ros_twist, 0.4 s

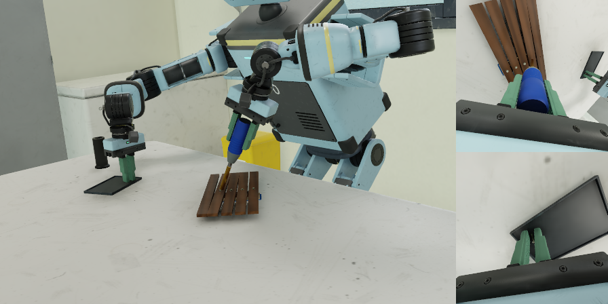R 583 -160 15, 0 0 -100, 100 8 0, 10. L 489 243 156, 14 -41 -90, 30 -85 43, 36. Base. Camera 1299 1244 453, -59 -77 -24, -78 63 -8

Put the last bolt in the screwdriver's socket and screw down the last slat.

right_twist: {linear: {x: 0.000, y: 0.002, z: 0.000}, angular: {x: -0.02, y: -0.01, z: 0.00}}
right_gripper: {position: 0.003}
left_twist: {linear: {x: 0.000, y: 0.000, z: 0.000}, angular: {x: 0.00, y: 0.00, z: 0.00}}
left_gripper: {position: 0.000}
cmd_vel: {linear: {x: 0.000, y: 0.000}, angular: {z: 0.000}}
